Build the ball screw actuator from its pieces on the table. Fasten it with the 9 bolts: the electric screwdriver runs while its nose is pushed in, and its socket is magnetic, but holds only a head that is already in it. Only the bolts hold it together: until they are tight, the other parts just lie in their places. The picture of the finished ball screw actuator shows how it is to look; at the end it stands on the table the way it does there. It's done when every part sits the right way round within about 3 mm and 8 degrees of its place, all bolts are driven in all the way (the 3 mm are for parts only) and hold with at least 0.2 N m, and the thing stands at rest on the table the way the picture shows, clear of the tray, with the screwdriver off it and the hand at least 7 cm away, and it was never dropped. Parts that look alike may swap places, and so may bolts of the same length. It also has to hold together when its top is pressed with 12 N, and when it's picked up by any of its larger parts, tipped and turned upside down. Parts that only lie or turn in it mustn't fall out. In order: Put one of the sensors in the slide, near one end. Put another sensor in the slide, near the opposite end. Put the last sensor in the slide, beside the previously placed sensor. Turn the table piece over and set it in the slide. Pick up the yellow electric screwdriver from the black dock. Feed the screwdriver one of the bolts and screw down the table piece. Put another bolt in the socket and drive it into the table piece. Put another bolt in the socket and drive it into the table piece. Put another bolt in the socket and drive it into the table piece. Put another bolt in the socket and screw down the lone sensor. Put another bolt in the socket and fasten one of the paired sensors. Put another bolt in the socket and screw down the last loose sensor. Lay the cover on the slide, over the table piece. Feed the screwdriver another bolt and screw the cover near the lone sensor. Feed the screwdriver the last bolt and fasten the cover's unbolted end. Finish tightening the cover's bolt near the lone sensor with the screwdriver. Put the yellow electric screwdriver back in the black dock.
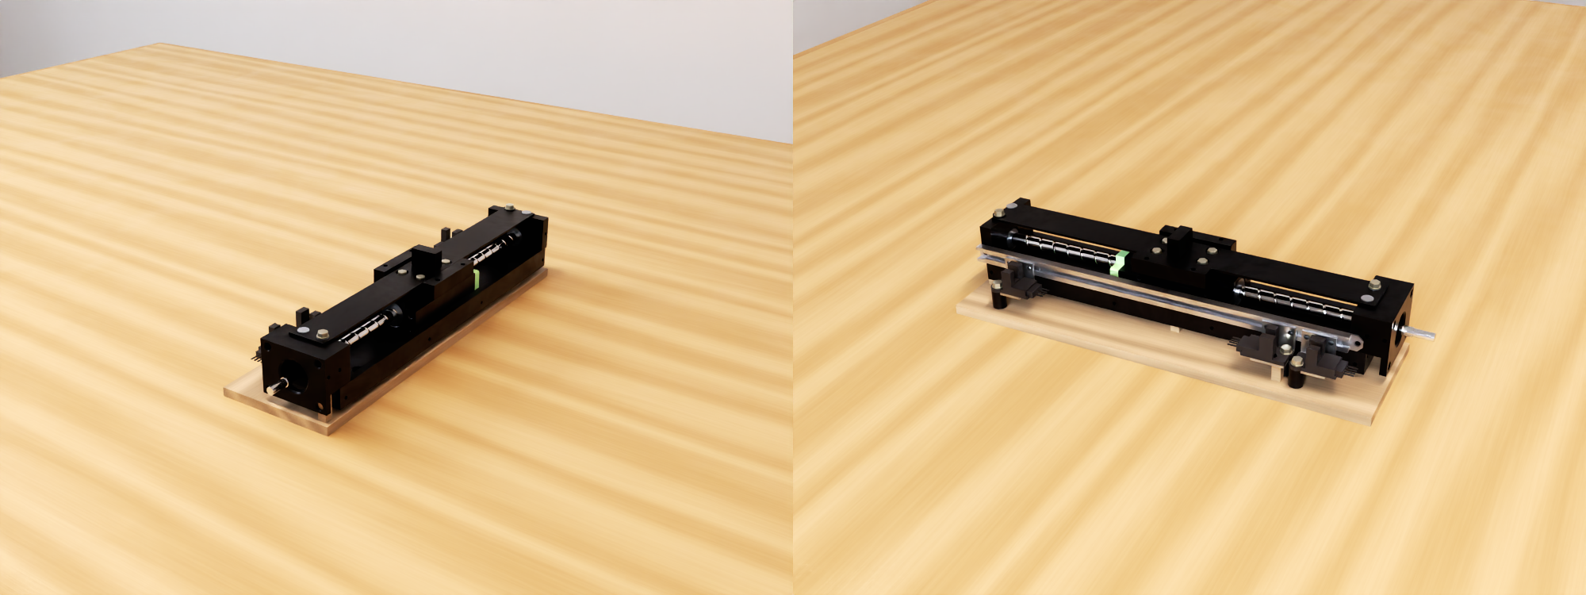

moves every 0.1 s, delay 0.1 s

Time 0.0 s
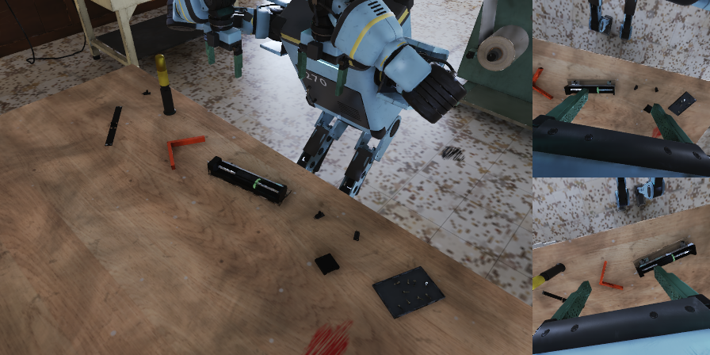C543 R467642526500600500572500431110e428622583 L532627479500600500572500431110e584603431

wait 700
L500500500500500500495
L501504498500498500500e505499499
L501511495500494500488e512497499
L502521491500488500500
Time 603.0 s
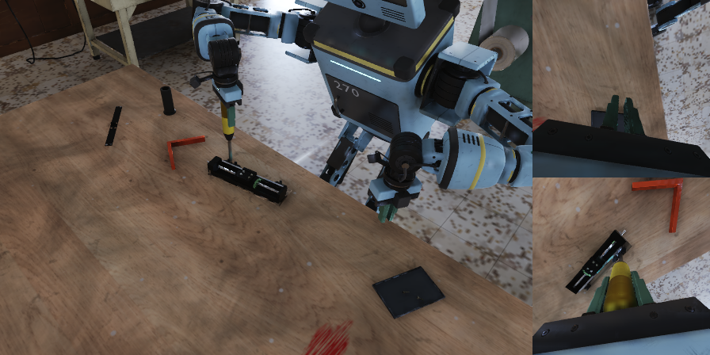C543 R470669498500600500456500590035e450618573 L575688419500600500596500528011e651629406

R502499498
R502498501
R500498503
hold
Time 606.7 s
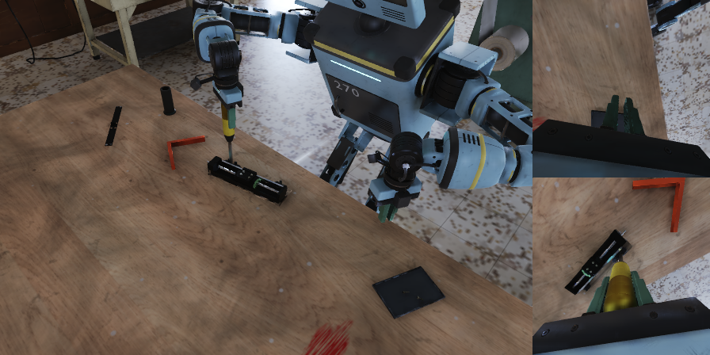C543 R470671498500600499456501590035e450619573 L575688419500600500596500528011e651629406

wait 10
R500503500
R500504500
R500505500e500498500
R499505501 Le499501500
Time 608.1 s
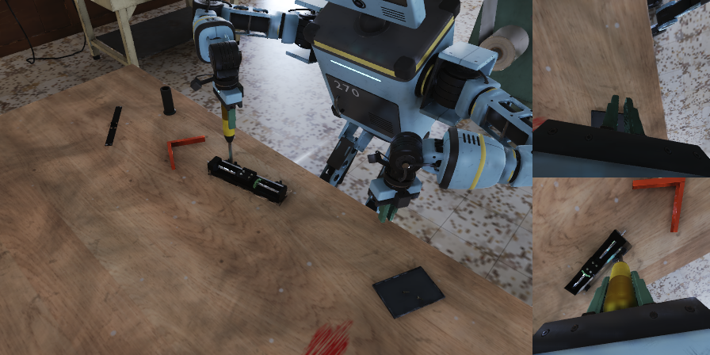C543 R470671498500600500456500590035e450619573 L575688419500600500596500528011e651629406

hold
R500504501
R500503500
hold
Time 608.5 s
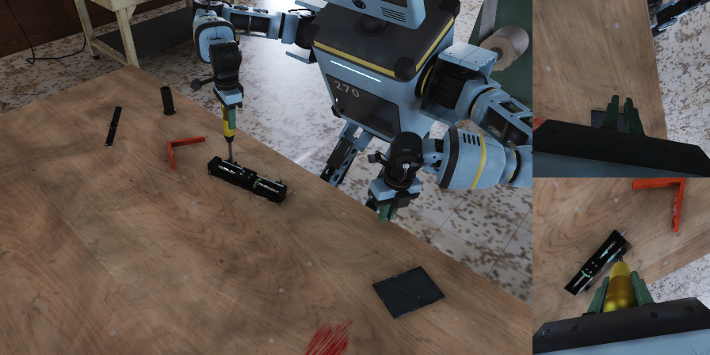C543 R470672498500600499456501590035e450619573 L575688419500600500596500528011e651629406

hold
hold
hold
hold
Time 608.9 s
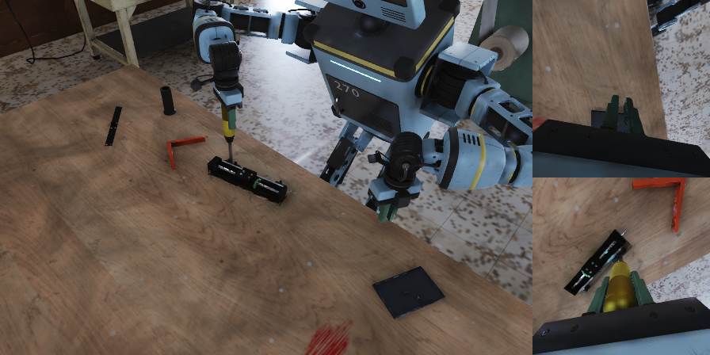C543 R470672498500600499456501590035e450619573 L575688419500600500596500528011e651629406

hold
hold
R500504500
hold
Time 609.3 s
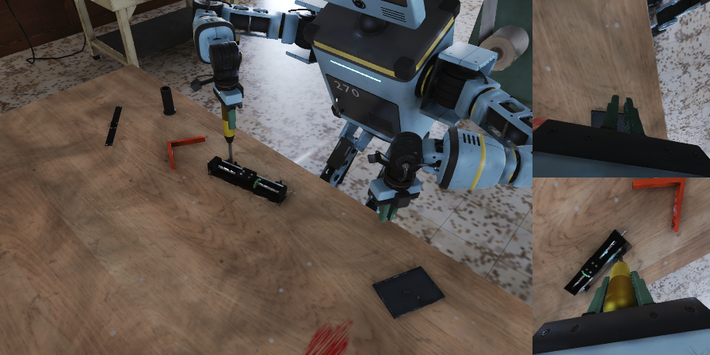C543 R470672498500600499456501590035e450619573 L575688419500600500596500528011e651629406

hold
R500504501
hold
hold
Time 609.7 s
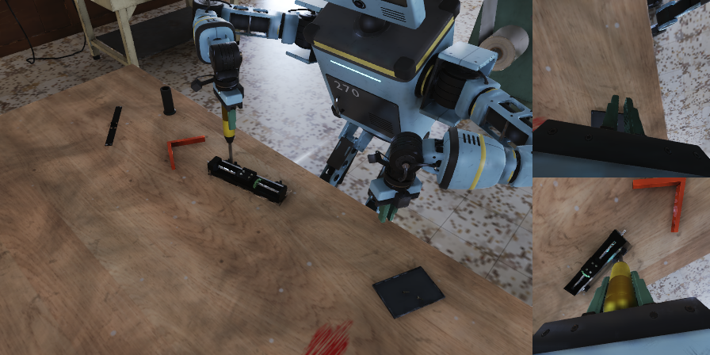C543 R471672498500600499456501590035e450619573 L575688419500600500596500528011e651629406

hold
hold
hold
R500503500
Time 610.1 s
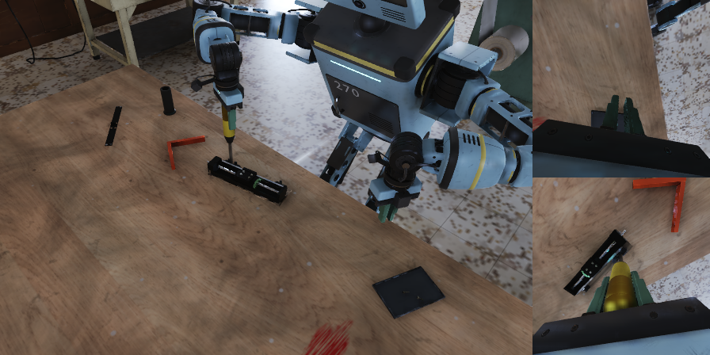C543 R471672498500600499456501590035e450619573 L575688419500600500596500528011e651629406

hold
hold
hold
hold
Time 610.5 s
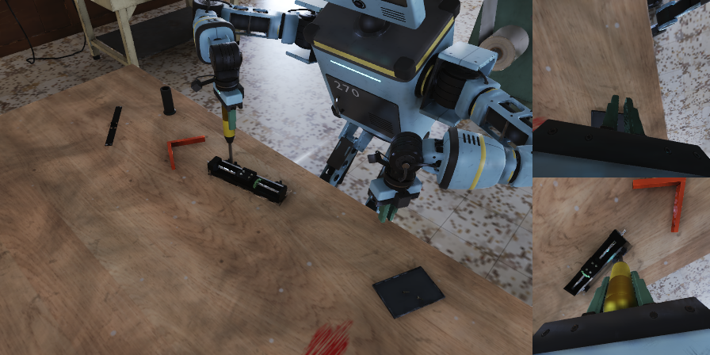C543 R471672498500600499456500590035e450619573 L575688419500600500596500528011e651629406

hold
R499504500
hold
hold
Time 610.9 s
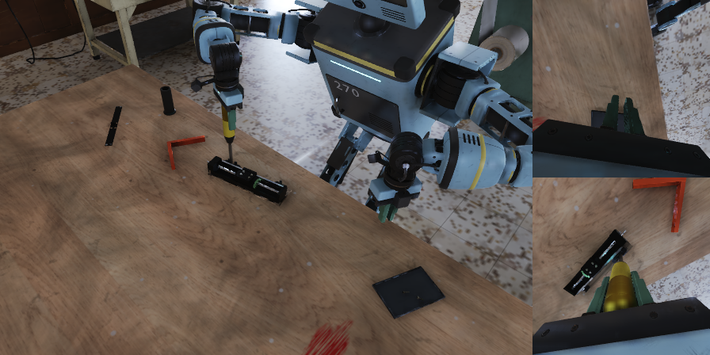C543 R470672498500600500456500590035e450619573 L575688419500600500596500528011e651629406

R500504500
hold
hold
hold
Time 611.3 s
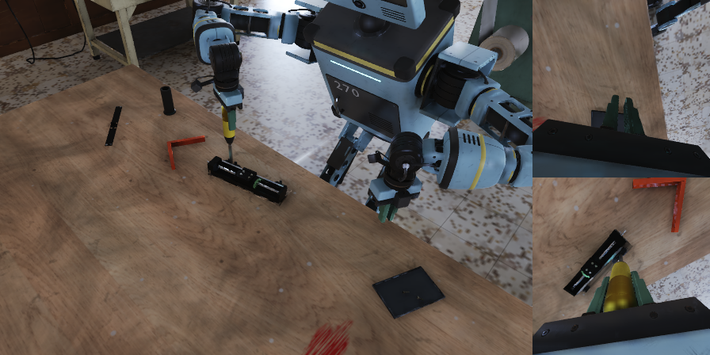C543 R470672498500600500456500590035e450620573 L575688419500600500596500528011e651629406

R500504500
hold
hold
hold
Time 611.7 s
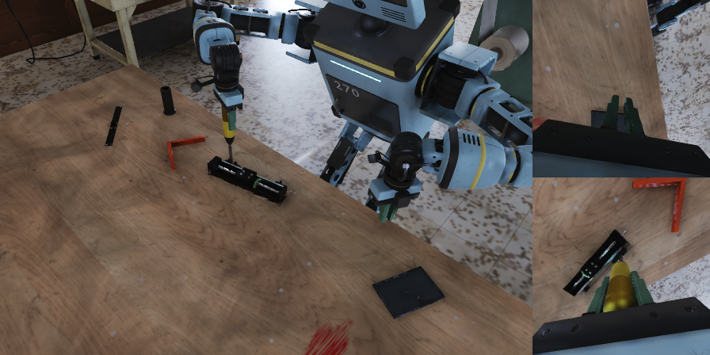C543 R471673498500600500456500590035e450620572 L575688419500600500596500528011e651629406

hold
R500504500
R500504501
hold
